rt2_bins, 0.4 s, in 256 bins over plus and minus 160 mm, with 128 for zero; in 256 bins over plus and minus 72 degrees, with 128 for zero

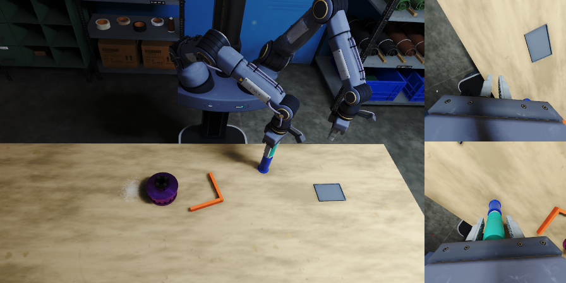R 490 137 137, 1 1 -100, 71 -70 0, 50. L 429 399 152, 0 0 -100, 87 -49 0, 14. Base. Camera 1146 -197 987, -63 10 -77, 5 100 8

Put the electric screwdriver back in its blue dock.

0 128 130 168 128 128 128 140 128 128 128 128 128 128 224 128 128 128
